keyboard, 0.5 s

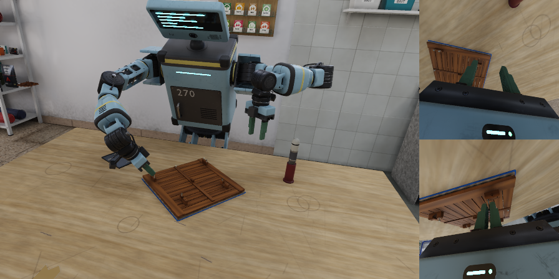R -212 578 942, 46 82 33, -55 -2 83, 6. L 201 402 965, 0 100 -1, 58 0 -82, 50. Base. Camera 646, 2 41 91, 100 -4 0

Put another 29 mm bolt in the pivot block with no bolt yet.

R> f5 s1 x6
